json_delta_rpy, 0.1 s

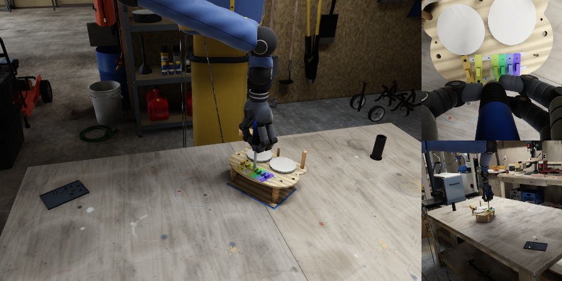R 736 133 188, 2 1 -100, 82 57 2, 15, tips 0 -21 158, 15 18 160, -15 15 159. Base. Camera 1749 16 793, -87 -3 -50, -4 100 0

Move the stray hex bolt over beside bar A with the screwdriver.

{"arm": {"position": {"x": -0.8, "y": -0.8, "z": 1.5}, "grip": 0.00}}
